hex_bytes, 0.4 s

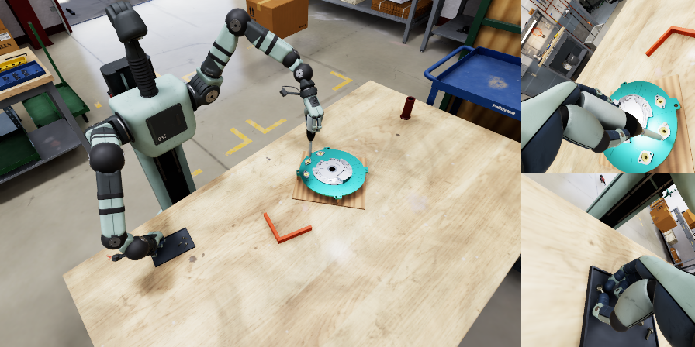R -436 982 592, 0 100 0, -2 0 100, 0, tips 14 30 90, 15 49 92, 6 36 63, -8 34 55. L 140 771 969, -2 100 -5, -44 4 90, 27, tips 14 -19 104, 20 -59 105, 6 -58 105, -8 -36 47. Base. Camera 983, -5 72 69, 100 7 0

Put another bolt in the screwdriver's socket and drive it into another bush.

80180280F800800800FFF80F8477E980A7C97E48018067C18008007D8800800800800800800DB17F180180D800800800800800800800800800800800800
